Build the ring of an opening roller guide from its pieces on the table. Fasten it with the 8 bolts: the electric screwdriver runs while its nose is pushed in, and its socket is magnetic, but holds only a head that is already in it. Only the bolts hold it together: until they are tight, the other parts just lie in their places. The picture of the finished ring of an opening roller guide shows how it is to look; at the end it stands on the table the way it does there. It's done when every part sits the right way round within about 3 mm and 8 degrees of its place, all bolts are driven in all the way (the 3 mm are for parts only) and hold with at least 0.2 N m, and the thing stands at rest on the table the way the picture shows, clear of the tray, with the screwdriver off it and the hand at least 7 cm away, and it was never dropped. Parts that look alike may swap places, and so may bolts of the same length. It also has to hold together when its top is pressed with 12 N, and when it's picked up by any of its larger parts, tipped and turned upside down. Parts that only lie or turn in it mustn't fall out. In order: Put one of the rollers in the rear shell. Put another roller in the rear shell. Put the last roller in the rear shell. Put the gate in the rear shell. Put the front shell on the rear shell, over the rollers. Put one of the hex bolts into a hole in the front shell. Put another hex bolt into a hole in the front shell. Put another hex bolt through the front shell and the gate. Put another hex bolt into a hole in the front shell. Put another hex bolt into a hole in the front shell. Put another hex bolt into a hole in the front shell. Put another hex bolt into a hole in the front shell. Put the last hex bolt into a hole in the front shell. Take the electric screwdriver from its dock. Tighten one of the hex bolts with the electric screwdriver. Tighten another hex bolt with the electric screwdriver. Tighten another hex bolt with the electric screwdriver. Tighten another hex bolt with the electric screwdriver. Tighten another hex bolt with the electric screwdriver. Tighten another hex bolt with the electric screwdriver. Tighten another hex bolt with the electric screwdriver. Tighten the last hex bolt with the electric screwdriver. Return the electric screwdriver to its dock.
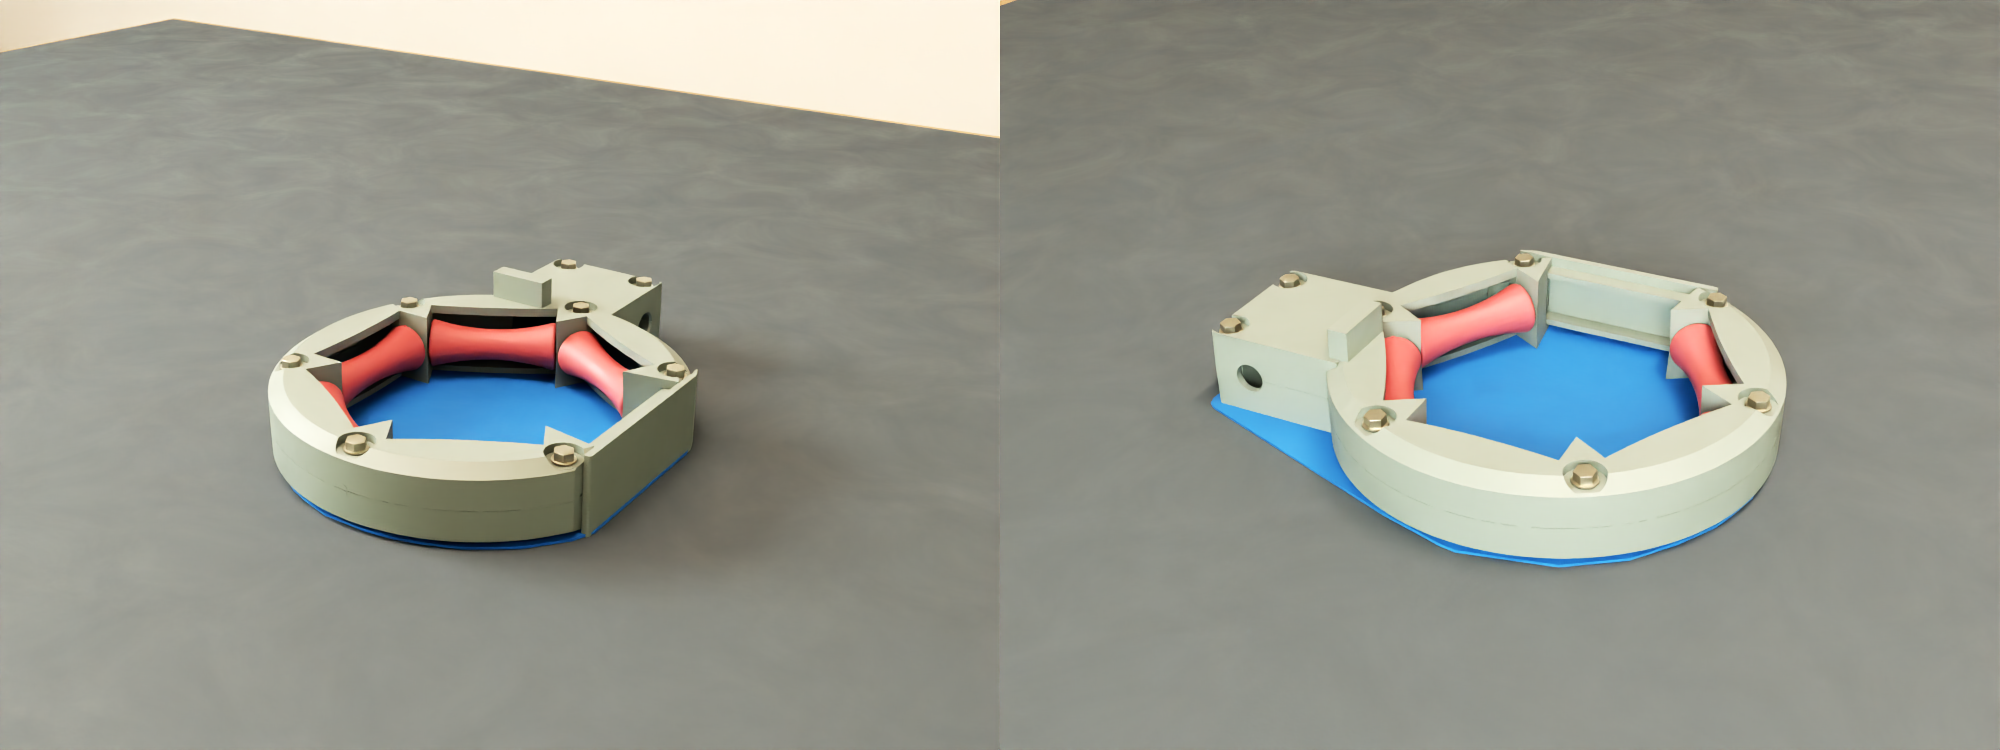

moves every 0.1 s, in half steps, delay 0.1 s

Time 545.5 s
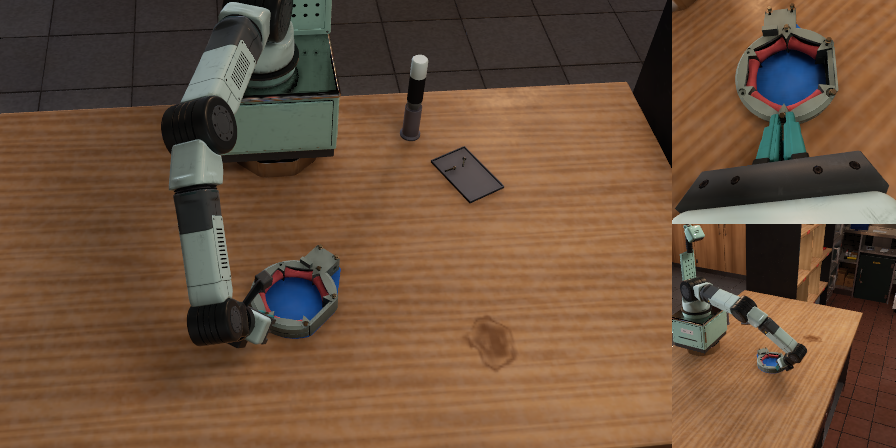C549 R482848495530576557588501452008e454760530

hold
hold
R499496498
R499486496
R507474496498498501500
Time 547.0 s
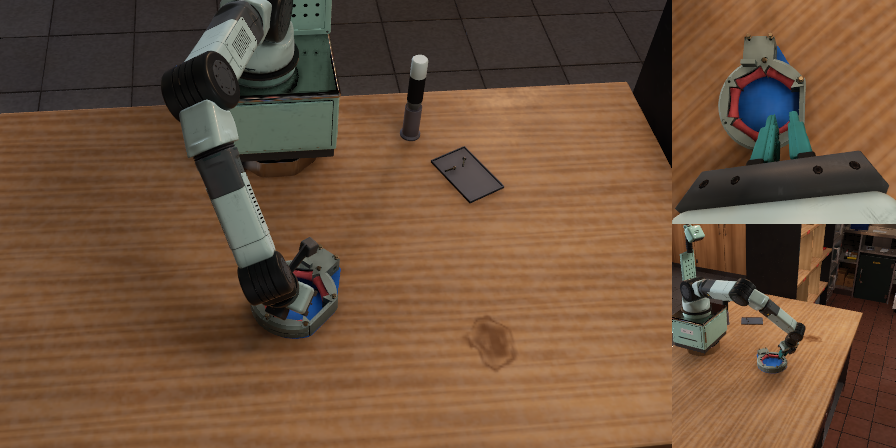C549 R500838500522588542590499456017e456739532

R574498567471496509500
R569500571474496510500
R572500574473496508500e574432529
R565500572473498508500
R565500572473498508500
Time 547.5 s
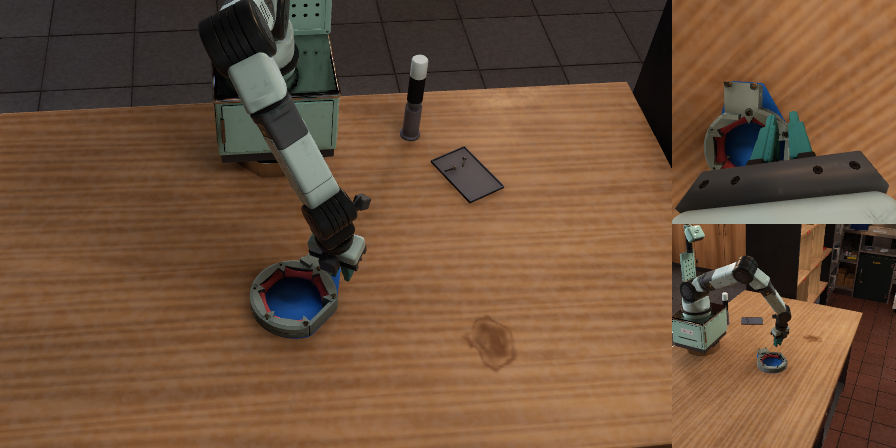C549 R520838519513597519591495459017e471718539

R565500572474496510500
R561500567474496510500
R562500571474496510500
R560498569476496510500e644474603
R558496565476496510500e630484612
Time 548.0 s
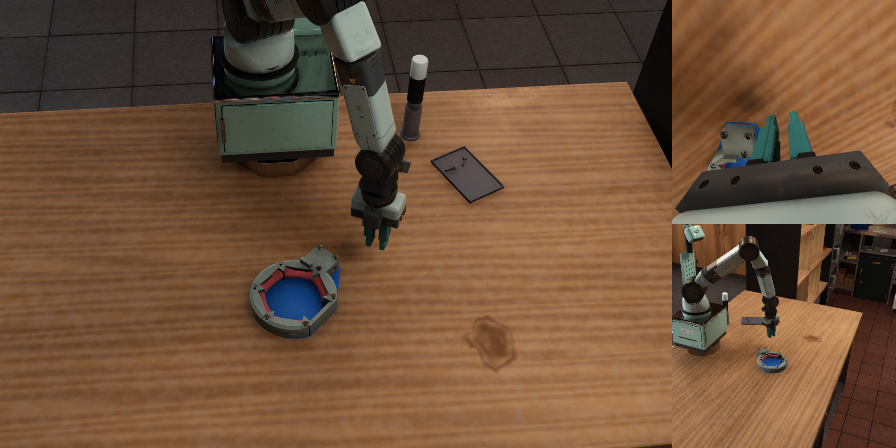C549 R537839538504600495593495463017e507705556

R560498565477498507500
R562498564477498507500e612506636
R562500564476496510500
R563500566474496510500
R564498570473496508500e564526648
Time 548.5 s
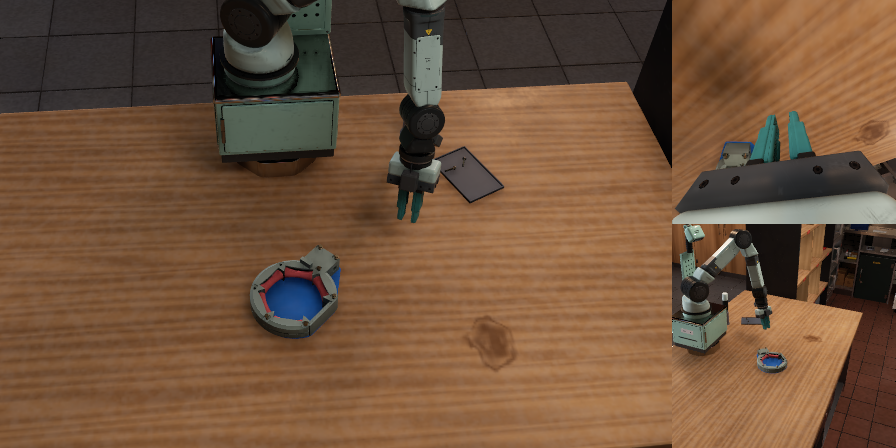C549 R553838555496596473594495468017e539704590

R565496572473496508500
R565498574472496511500
R565498578472496511500
R563498579474496510500
R563500579474496510500e513542580
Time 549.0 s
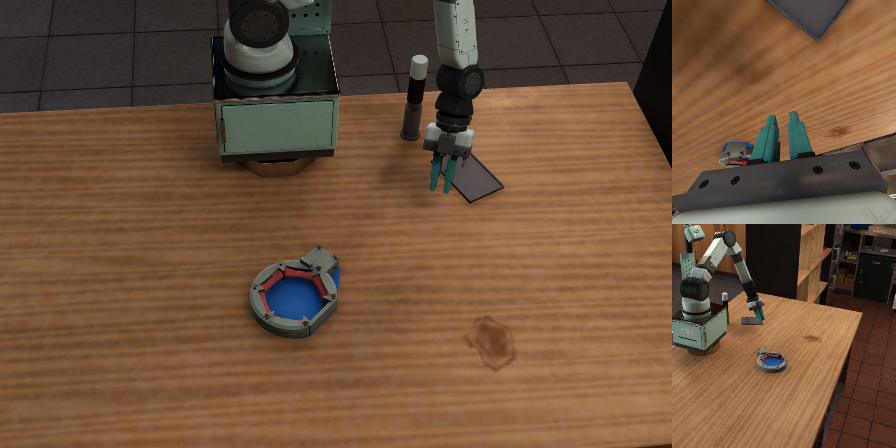C549 R571837574489586449596496472017e551712625

R561500579473498508500
R556500583473498508500
R552506591472496511500
R539516588472496511500e510570558
R525526584476496510500e515568533
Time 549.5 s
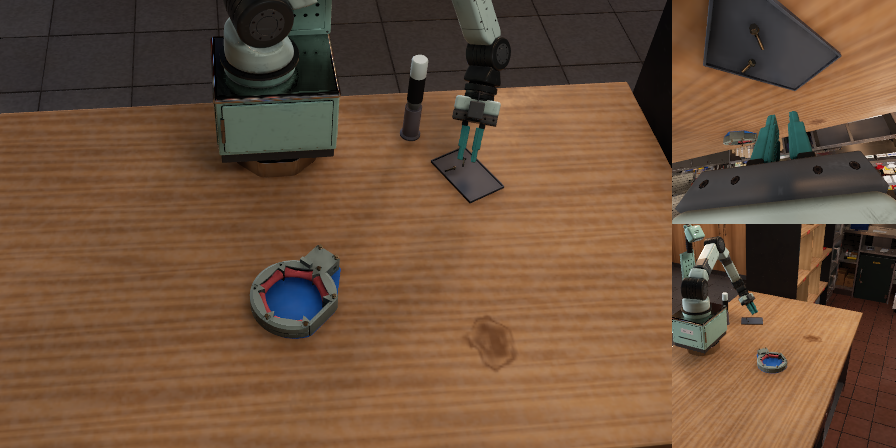C549 R586838597483569429597498476017e554726647

R512534570479496507500e516566516
R501542550483498505500e514564512
R496542533489498504500
R497534516e506536505
R499524503
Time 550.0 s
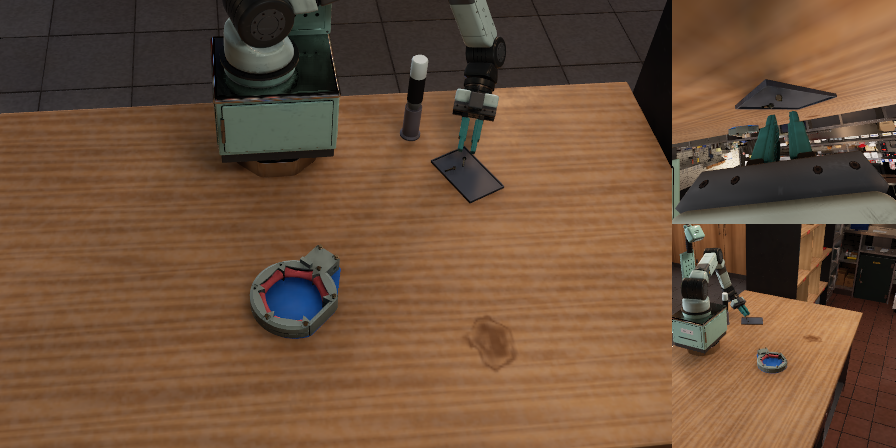C549 R588848612482556419598500478017e557744653

R499516498
R500508500
R500502500
hold
hold
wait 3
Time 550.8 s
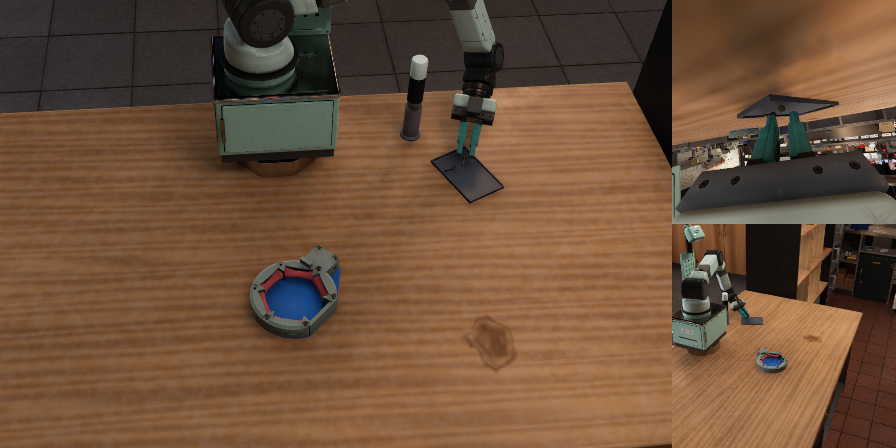C549 R588851612482556419598500478017e558747653

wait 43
R500502500
R500504500
R500506500500498500500
R500508500
R500510500
R502508499
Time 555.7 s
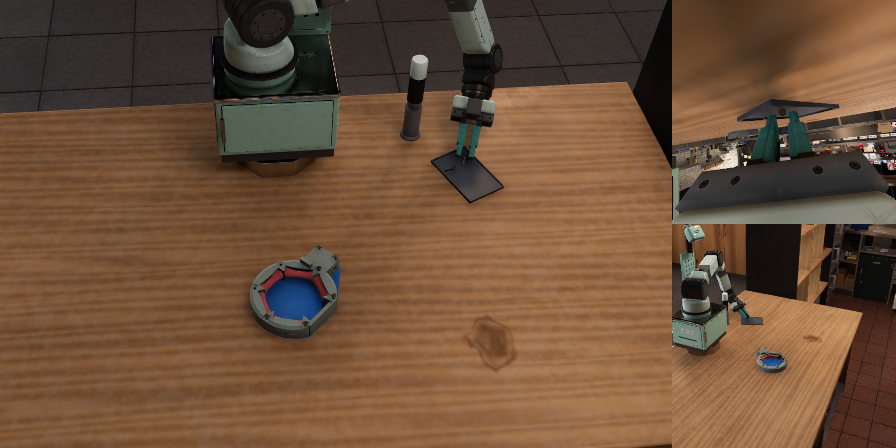C549 R588852612483556419598500479017e558748653

R500506500
R499506498
hold
R500500500
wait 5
R500500500500500500483
hold
